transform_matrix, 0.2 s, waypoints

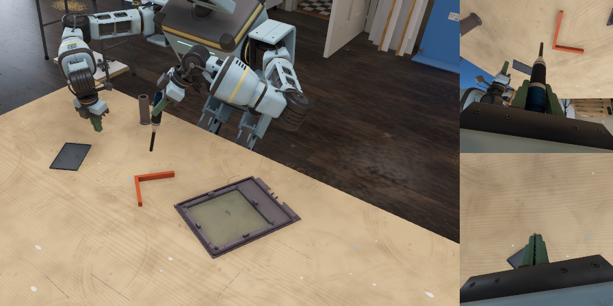R 522 -163 74, -17 -2 -99, -13 99 0, 2. L 516 126 263, 31 -51 -80, 76 64 -12, 30. Base. Camera 1368 994 989, -66 -46 -59, -59 81 4
right matrix: -0.978 -0.128 -0.167 0.522 -0.126 0.992 -0.018 -0.163 0.168 0.003 -0.986 0.074; gripper: 0.002
left matrix: -0.575 0.758 0.309 0.516 0.571 0.642 -0.512 0.126 -0.586 -0.118 -0.802 0.263; gripper: 0.030
base: 0.000 0.000 0.000

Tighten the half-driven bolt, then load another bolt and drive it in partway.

right matrix: -0.957 0.229 -0.180 0.513 0.224 0.973 0.049 -0.159 0.187 0.006 -0.982 0.077; gripper: 0.000
left matrix: -0.572 0.758 0.313 0.502 0.554 0.638 -0.535 0.101 -0.605 -0.132 -0.785 0.271; gripper: 0.000
